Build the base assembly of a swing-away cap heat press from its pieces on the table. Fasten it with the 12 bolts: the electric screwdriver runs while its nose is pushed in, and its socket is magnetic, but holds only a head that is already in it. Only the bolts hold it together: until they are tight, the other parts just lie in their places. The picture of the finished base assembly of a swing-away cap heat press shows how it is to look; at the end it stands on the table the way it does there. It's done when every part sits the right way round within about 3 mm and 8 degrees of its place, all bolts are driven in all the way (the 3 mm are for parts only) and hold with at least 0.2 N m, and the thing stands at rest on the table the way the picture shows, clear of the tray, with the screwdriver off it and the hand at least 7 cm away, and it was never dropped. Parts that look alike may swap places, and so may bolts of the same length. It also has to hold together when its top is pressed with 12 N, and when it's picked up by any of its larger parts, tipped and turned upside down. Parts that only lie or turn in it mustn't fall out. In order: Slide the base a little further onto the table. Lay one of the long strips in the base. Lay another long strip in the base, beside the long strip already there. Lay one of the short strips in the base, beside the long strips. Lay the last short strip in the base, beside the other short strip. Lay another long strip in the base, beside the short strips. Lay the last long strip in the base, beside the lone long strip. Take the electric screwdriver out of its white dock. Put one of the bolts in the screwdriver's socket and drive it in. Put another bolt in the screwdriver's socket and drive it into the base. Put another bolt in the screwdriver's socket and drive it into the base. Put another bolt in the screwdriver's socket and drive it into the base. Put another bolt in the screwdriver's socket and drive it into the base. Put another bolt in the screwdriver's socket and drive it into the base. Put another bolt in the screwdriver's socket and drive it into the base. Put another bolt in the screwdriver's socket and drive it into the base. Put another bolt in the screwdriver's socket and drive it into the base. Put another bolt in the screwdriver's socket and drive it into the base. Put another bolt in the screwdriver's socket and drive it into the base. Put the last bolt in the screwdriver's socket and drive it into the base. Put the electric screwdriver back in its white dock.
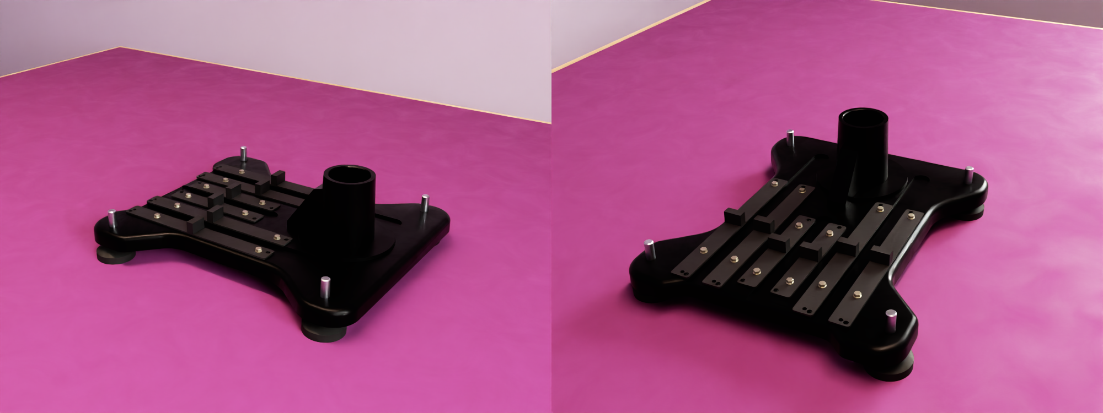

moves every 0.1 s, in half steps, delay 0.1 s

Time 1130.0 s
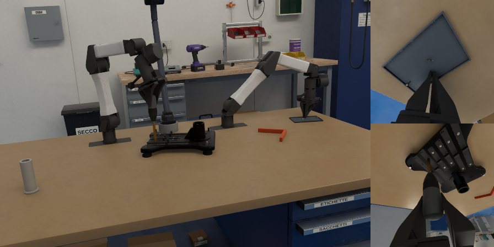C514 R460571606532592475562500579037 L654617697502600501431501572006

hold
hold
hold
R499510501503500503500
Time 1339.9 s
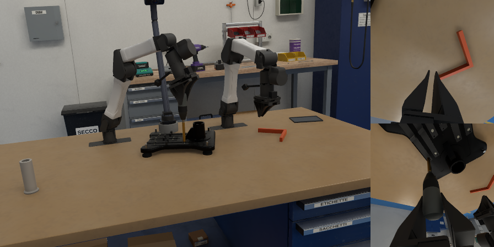C514 R492568594533592479555499583037 L576594621500600500587500549012

hold
hold
hold
R516496490496500493500
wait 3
R518496490
hold
R520496489494500491500
hold
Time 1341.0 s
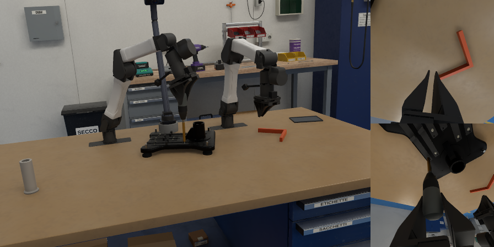C514 R492568594534592478555499583037 L576594621500600500587500549012

hold
hold
hold
hold
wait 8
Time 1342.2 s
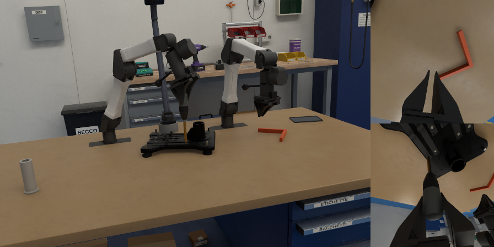C514 R493568594535591478555499583037 L576594621500600500587500549012

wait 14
R510496493
R504494496497500497500
R499490499499500499500
R497488497
R496488499
R497490500
